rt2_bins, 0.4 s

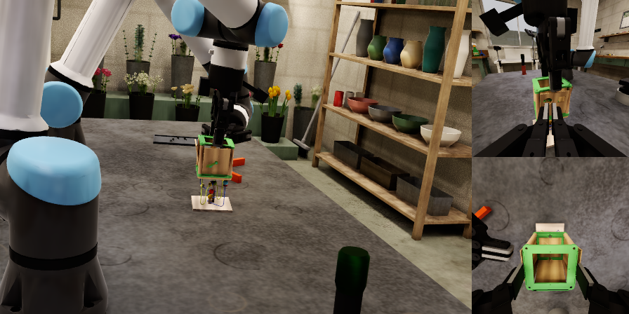R 389 -24 164, -7 0 -100, -16 -99 1, 74. L 425 58 132, -42 -90 -9, -91 43 0, 4. Camera 67 -1169 439, 30 92 -26, 95 -28 10

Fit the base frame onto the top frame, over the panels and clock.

0 128 128 127 127 118 128 63 128 128 128 128 128 128 236
